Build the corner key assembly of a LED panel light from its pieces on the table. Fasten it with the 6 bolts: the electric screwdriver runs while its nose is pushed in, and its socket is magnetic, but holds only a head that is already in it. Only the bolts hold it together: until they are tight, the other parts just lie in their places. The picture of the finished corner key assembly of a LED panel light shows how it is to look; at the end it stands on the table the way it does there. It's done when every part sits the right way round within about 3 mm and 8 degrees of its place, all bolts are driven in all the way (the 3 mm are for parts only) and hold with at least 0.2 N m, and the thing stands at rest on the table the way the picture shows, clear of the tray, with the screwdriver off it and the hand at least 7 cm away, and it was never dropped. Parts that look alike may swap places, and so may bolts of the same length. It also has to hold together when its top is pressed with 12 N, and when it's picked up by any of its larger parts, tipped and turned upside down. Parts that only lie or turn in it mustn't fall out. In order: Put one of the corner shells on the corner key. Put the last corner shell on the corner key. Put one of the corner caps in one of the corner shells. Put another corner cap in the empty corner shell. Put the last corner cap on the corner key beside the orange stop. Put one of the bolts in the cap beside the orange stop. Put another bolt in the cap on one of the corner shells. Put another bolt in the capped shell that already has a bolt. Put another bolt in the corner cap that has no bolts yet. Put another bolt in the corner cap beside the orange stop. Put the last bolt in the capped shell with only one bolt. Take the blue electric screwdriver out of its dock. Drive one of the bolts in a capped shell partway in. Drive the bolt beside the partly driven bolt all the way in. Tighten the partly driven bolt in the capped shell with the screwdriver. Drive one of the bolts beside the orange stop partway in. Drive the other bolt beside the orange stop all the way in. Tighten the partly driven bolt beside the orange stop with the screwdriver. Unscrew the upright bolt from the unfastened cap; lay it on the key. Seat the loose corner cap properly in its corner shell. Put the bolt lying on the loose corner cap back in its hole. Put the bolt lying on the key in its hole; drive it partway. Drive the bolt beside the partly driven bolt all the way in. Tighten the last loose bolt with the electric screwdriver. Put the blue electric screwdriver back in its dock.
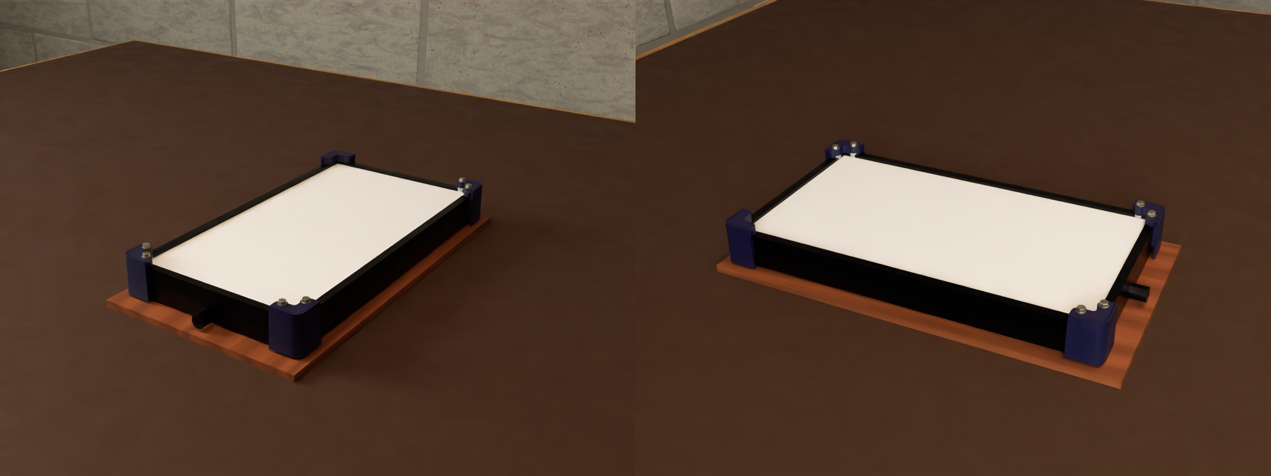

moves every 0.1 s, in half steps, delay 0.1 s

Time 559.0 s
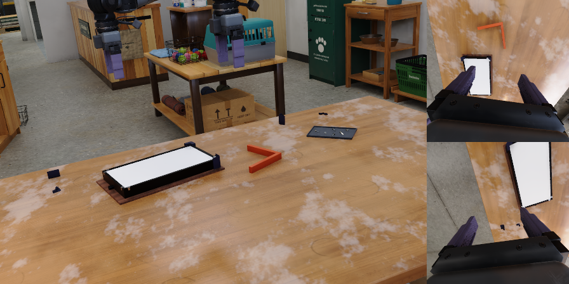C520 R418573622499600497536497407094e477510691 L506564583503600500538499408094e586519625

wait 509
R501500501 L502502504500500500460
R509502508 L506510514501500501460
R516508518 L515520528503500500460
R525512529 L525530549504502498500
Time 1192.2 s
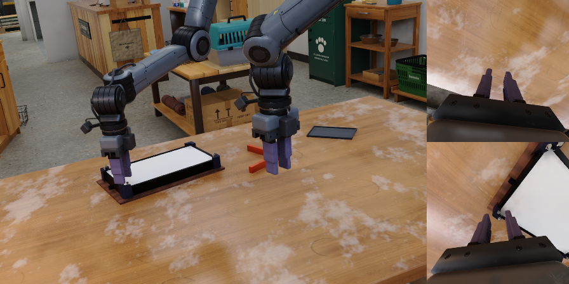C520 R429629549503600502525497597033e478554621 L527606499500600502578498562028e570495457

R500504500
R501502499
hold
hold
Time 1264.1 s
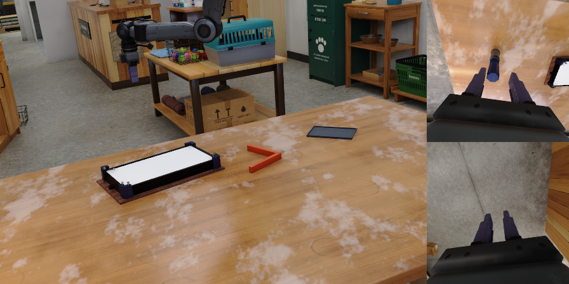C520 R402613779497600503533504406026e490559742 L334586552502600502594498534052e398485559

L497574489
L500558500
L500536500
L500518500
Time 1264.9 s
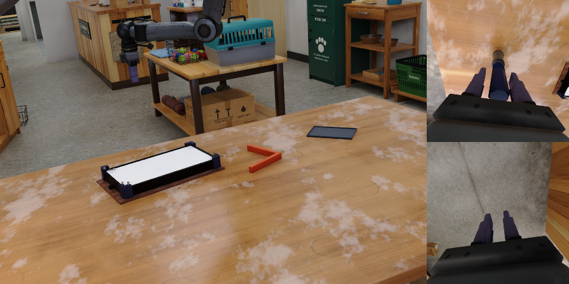C520 R402613779497600503533504406026e490559742 L333600551501600502594498535052e395492564

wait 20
L500506500
L501512501
L503512503
L503508503
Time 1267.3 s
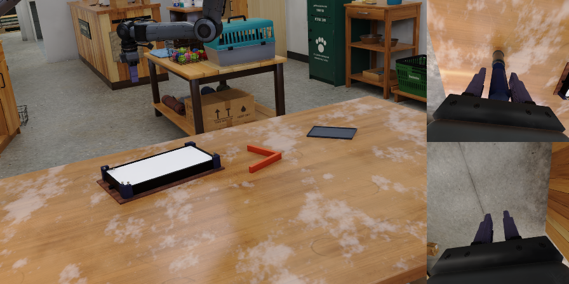C520 R402613779497600503533504406026e490559742 L334602551501600502594498535052e395493565

hold
L500502500
L500500500500500500460
L500500500500500500460
L500500500500500500460
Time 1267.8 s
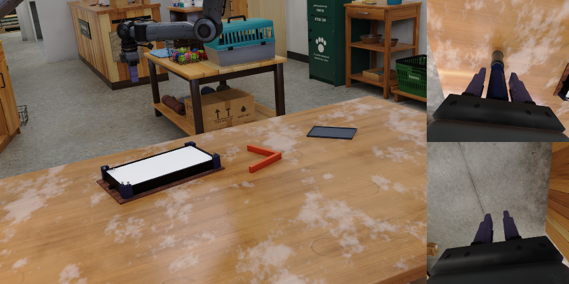C520 R402613779497600503533504406026e490559742 L334603551501600502594498535052e395493565

hold
L500500500500500500460
L500500500500500500468
hold
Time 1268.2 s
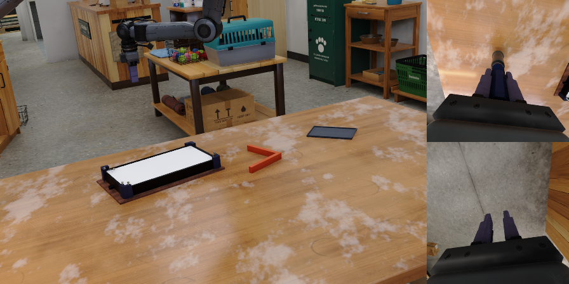C520 R402613779497600503533504406026e490559742 L334603551501600502594499535030e395493565

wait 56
L501496501
L501484501
L501464501e504472487
L500438500
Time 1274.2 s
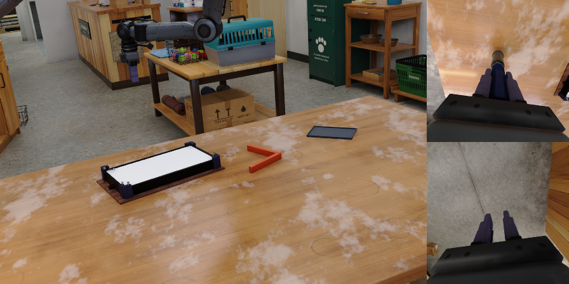C520 R403613779497600503533504406026e490559742 L334601551501600502594499534030e395491563

L498420496
L500412494
L500412494
L496420496
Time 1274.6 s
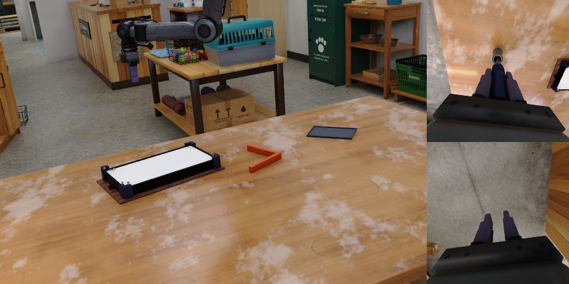C520 R402613779497600503533504406026e490559742 L334584551501600502594499535030e400482557

L494434497
L494450500
L497468500
L500486500
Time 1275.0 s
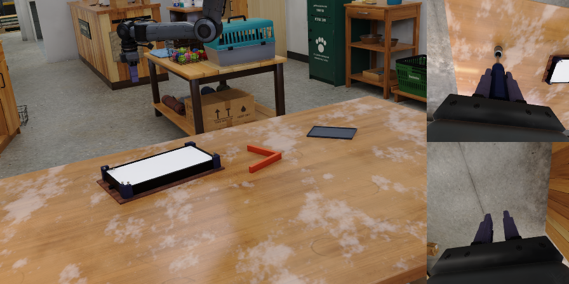C520 R402613779497600503533504406026e490559742 L333571550501600502594498534030e402479555

L500496500
hold
hold
hold
B499501502
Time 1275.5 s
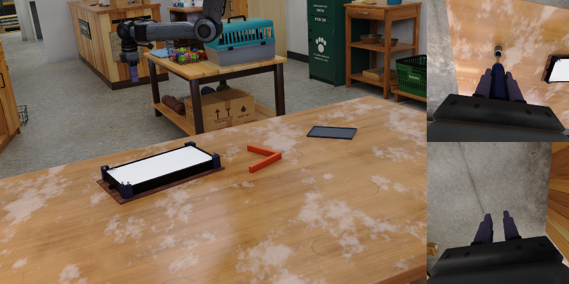C520 R402613779497600503533504406026e490559742 L333570550501600502594498535030e402479555

B494504510
B487509523
B479515535
B473519546
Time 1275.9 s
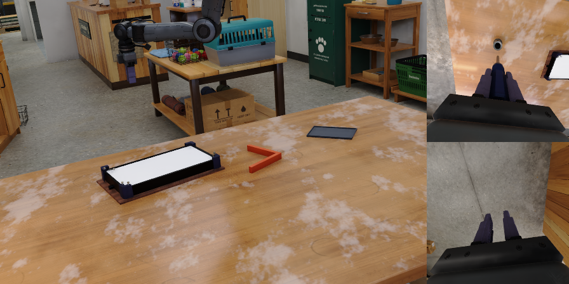C520 R399613768497600503539504408026e488559736 L344570535501600502591498540030e412479544

B467522556
B463525564
B459527569
B457528573
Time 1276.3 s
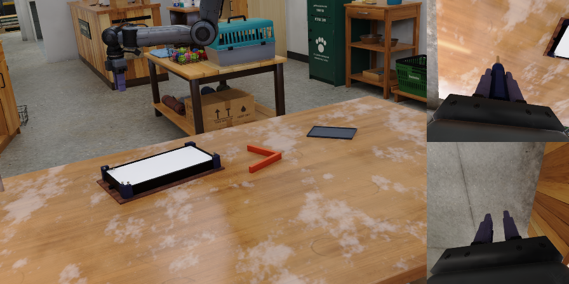C520 R393613732496600502555504417026e486559718 L383570493500600502582499557030e448479515

B455529575
B456528574
B458527571
B461526566
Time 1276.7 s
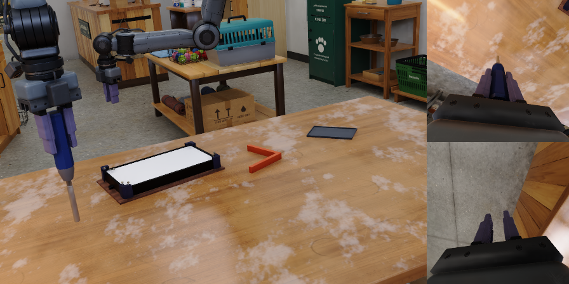C520 R395613688496600501573504432026e489559696 L440570453500600502567499574030e498479490

B465523560
B470520552
B476516542
B483512530
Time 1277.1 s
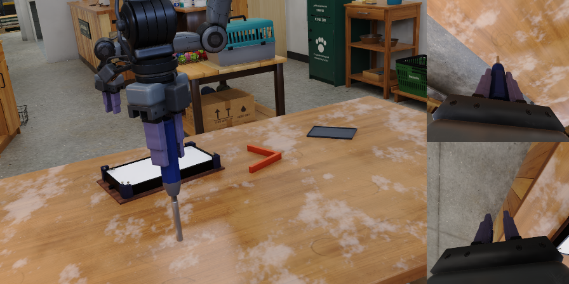C520 R403613658496600501583504444026e494559681 L485570434500600502554498584030e536479479

B490507517
hold
hold
hold
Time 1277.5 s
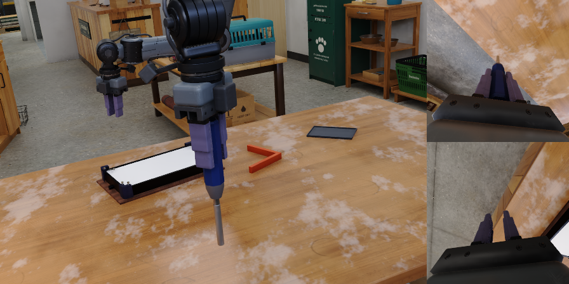C520 R404613653495600501585504447026e495559679 L493570431500600502552498586030e543479478

hold
hold
hold
hold
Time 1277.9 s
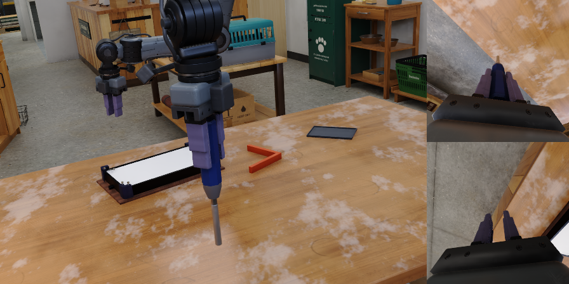C520 R404613653496600500585504447026e495559679 L493570431500600502552498586030e543479478

hold
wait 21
R500500497500498500497 L499498501
R501500493501494501500 L493498510500502500500
R504502484500488503500 L489500523500504500500
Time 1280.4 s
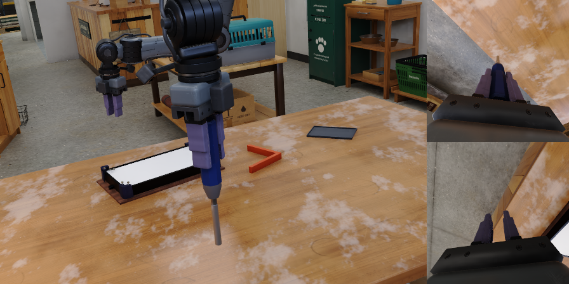C520 R404613652495600501586505449026e495559679 L493570432500600502552498585030e544479478

R507504473502478504500 L482504539500508500500
R509506464502472504497 L478506551500510500500
R509508462503466506500 L472506564500512500500
R510508457503464506497 L468506574501512501500
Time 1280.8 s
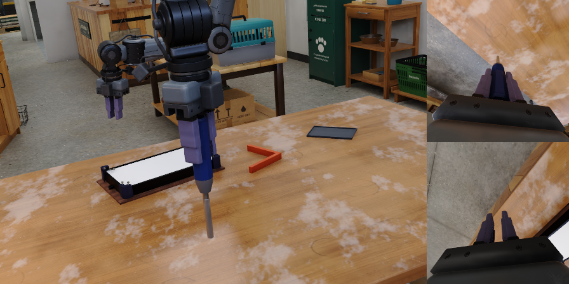C520 R406614645491600501594508467020e497560679 L488571443500600502558499581030e546479478

R513506457503464506500 L465504580501512501500
R515506456502464507497 L463504581500514500500
R515506456502464507500 L462506580500514500500
R513504454503462506497 L465508577501514501500
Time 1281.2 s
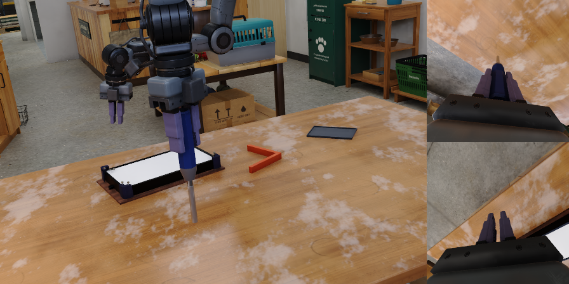C520 R409615635487599500599513495014e498560680 L480573461500600501566499575030e545479478

R510504455503462506500 L465508577503514500500
R509506456503464506497 L463508576501512499500e466496504
R510506457504464507500 L463506579500512500500
R513506454504464507497 L465504580500514500500
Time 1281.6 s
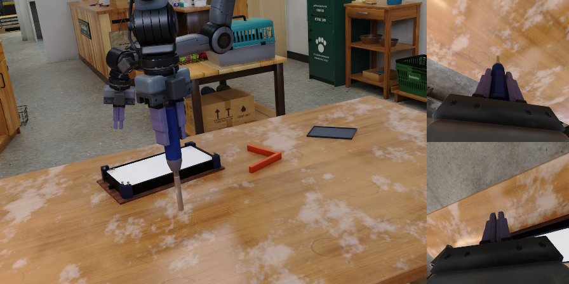C520 R412617625482598499596518524005e496560681 L472575478500600502573499568030e539479478

R516508454503464506500 L465506580500514500500
R515506453503462506500 L461506579501514501500
R515504456504464504500 L461506576501514501500
R516506457504464504500 L461506576500514500500e444498515
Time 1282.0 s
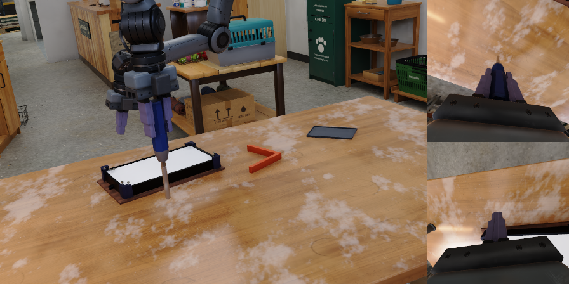C520 R415618614479598496584520550000e494559681 L464577495500600502580499560030e529481480

R516508454503462506500e490500496 L459504574500512500500
R515510456503464506500 L459502574500512500500e438500521
R516510454504464504500 L463504573500514500500
R513506454504464504500 L459504574500514500500
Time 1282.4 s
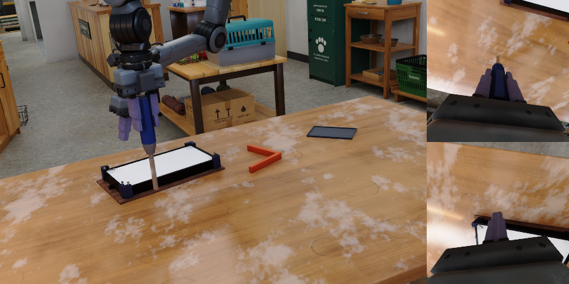C520 R419620604476597493566521572000e491558680 L455578512500600502586499551030e515481485

R515506456504464504500 L459506574500514500500
R516506460504462504500 L459506574500514500500
R513506457504462504500 L459508574500514500500
R510504455504464504500 L456506574500514500500
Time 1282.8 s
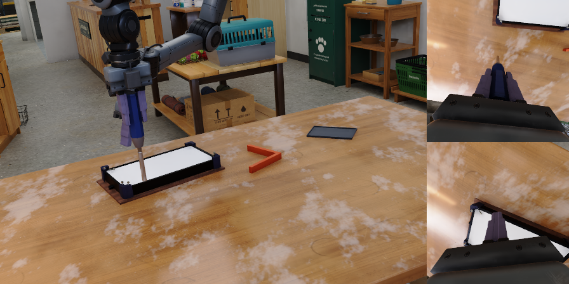C520 R423622595475596490542520589000e486556677 L446580528501600502591498542030e501483493

R513504454504464504500 L453506575500512500500
R517506456504464504500 L455508570500512500500
R516516457504464504500 L460512567500514500500e447504552
R515528459503468503500e484492473 L466516559500512500500
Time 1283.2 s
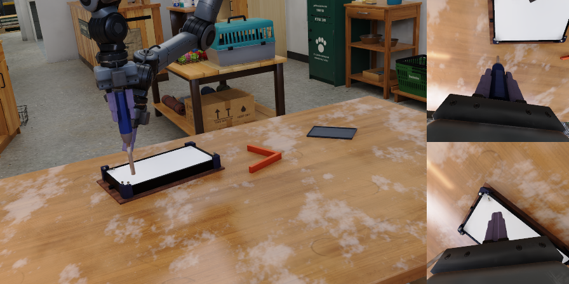C520 R427624585475596487515517597000e482553672 L436583544502600501595498532030e488485504

R508538472501480501500 L474520539499508501500
R507542484501490501500 L486526520
R503532494 L495522509
R499520499 L499516501
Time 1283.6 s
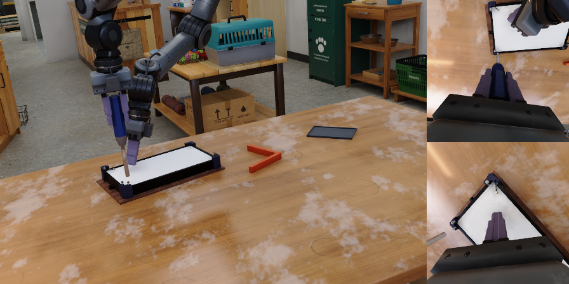C520 R428632581476596486505516599000e480552668 L433588550501600501596499529030e483488510

R497512500 L497508500
R497508497 L499504501
R499506499
L500498500
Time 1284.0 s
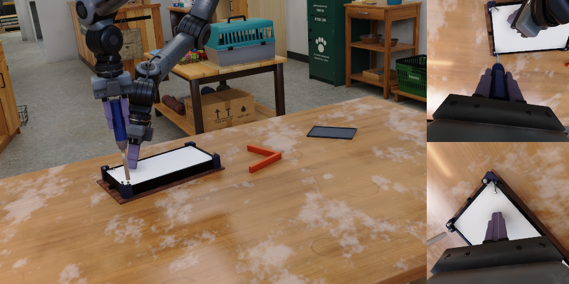C520 R428634581476596486505516599000e479552668 L433590550501600501596499529030e483489511

hold
hold
hold
L499498499
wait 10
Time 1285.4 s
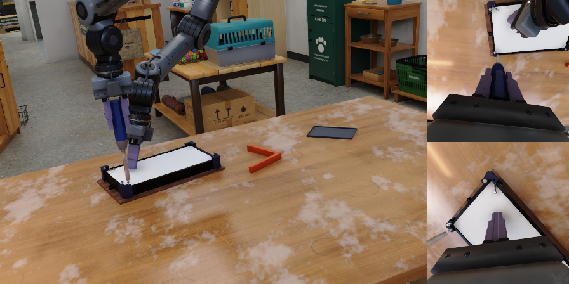C520 R428634581476596486505516599000e479552668 L433590550501600501596499529030e483489511

hold
hold
hold
hold
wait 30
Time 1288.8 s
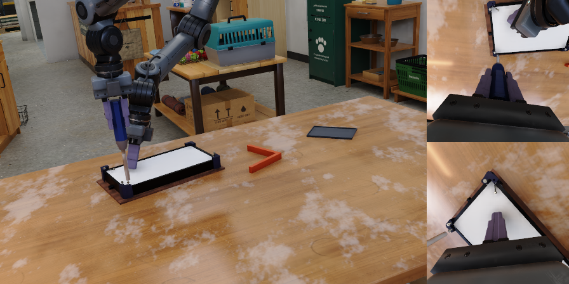C520 R428634581476596486505516599000e479552667 L433590550501600501596499529030e483489511

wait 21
L499498501
L497500503
L497502503
hold
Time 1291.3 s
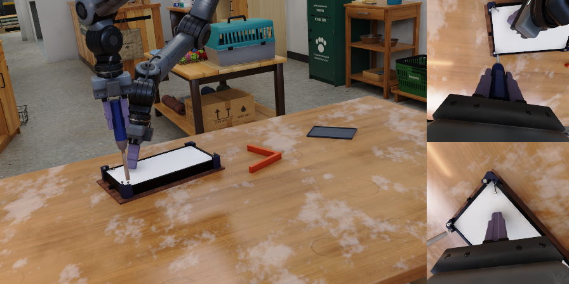C520 R428634581476596486505516599000e479552667 L432590551501600501596499529030e483489511

hold
L499498499
hold
hold
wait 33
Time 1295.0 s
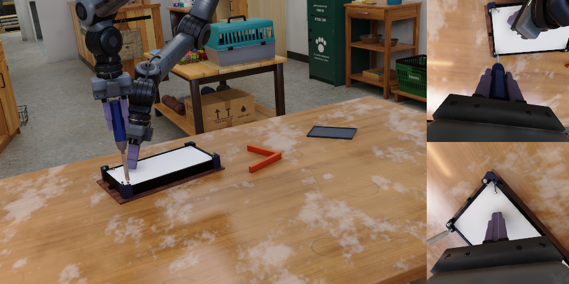C520 R428634581476596486505516599000e479552667 L432590551501600501596499529030e483489512

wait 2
L499502499
L499504499
L500502500
hold
L500500500
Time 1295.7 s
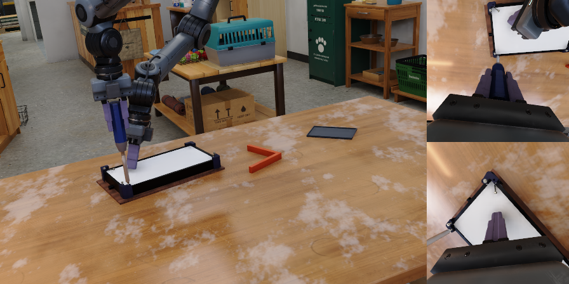C520 R428634581476596486505516599000e479552667 L432591551501600501596499529030e482490512

hold
hold
L499500499
hold
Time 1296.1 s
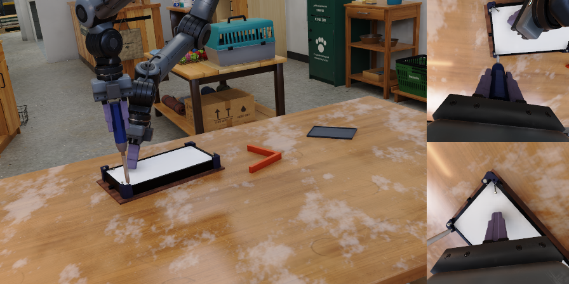C520 R428634581476596486505516599000e479552667 L432592551501600501596499529030e482490512

L499500501
L497502503
hold
hold
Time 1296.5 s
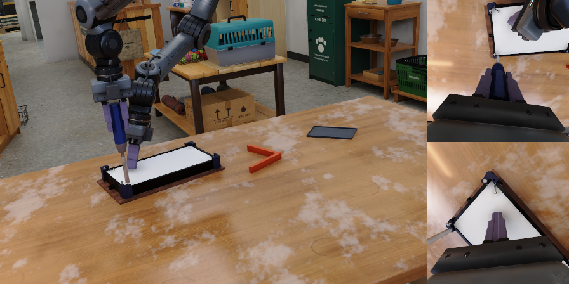C520 R428634581476596486505516599000e479552667 L432592552501600501596499529030e482490513

hold
hold
hold
hold
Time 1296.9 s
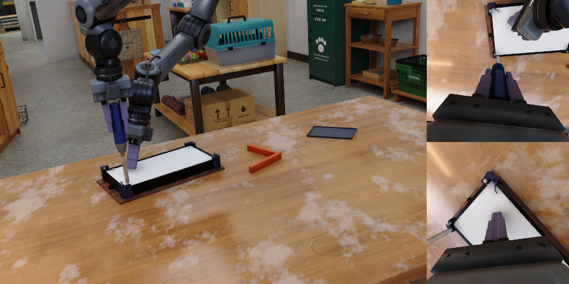C520 R428634581476596486505516599000e479552667 L432592551501600501596499529030e482490513

Le507514496
hold
hold
hold
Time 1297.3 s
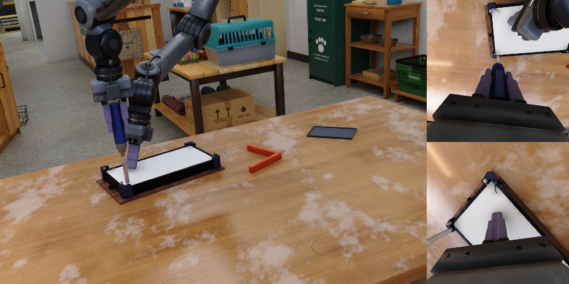C520 R428634581476596486505516599000e479551667 L432592551501600501596499529030e483492512

hold
hold
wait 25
L500504500
L500506500
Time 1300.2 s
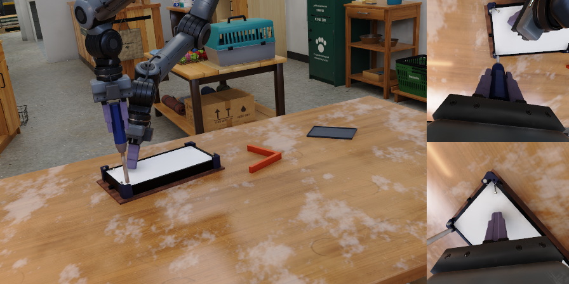C520 R428634581476596486505516599000e479551667 L432592551501600501596499529030e483492512

L501506499
L501506499
hold
L500508500
